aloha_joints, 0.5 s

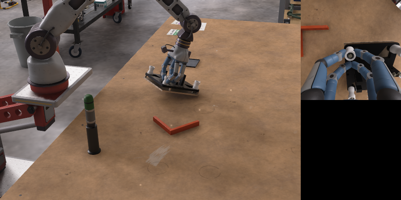R joints -20 41 96 -8 65 -112, 781 145 110, -29 -24 -93, -72 69 5, 13, tips 18 -16 146, 18 13 146, -18 6 146, -18 -3 146. Torso joints 375. Base. Camera 1271 -1524 928, -29 84 -46, 95 31 -4
[-0.350, 0.715, 1.671, -0.139, 1.128, -1.954, 0.10, 0.018, -0.016, 0.146, 0.018, 0.013, 0.146, -0.018, 0.006, 0.146, -0.018, -0.003, 0.146, 0.375, 0.000, 0.000, 0.000]

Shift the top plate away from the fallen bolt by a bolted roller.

[-0.357, 0.732, 1.630, -0.150, 1.183, -1.943, 0.00, 0.019, 0.001, 0.138, 0.017, -0.014, 0.131, -0.018, -0.021, 0.130, -0.018, 0.024, 0.129, 0.375, 0.000, 0.000, 0.000]
